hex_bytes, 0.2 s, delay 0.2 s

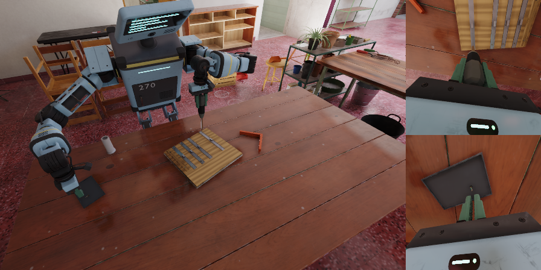R -547 719 458, 0 100 -1, 63 -1 -78, 6. L -22 544 864, 0 100 -3, -91 -1 -41, 34. Base. Camera 766, -2 66 75, 100 3 0

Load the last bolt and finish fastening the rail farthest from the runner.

8227F787B7FF800839ECC7ED810872800800800FFF800800800
